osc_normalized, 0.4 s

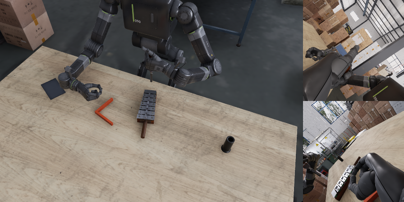R 481 -62 127, -58 81 -12, 81 58 3, 0, tips 18 38 106, 19 52 108, 7 44 64, -10 42 57, -22 41 52. L 307 123 336, -69 -70 17, -72 69 -10, 0, tips 68 -94 79, 22 -33 69, 5 -29 60, -12 -28 58, -29 -50 72. Base. Camera 1167 517 1083, -58 -25 -77, -40 91 1

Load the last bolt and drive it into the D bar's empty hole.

[-0.040, 0.474, 0.048, 0.285, 0.262, -0.083, 1.00, 0.000, 0.000, 0.000, 0.000, 0.000, 0.000, 0.000, 0.000, 0.000, 0.000, 0.000, 0.000, 0.000, 0.000, 0.000, -0.001, 0.002, 0.000, 0.000, 0.000, 0.000, 1.00, 0.000, 0.000, 0.000, 0.000, 0.000, 0.000, 0.000, 0.000, 0.000, 0.000, 0.000, 0.000, 0.000, 0.000, 0.000, 0.000, 0.000, 0.000]
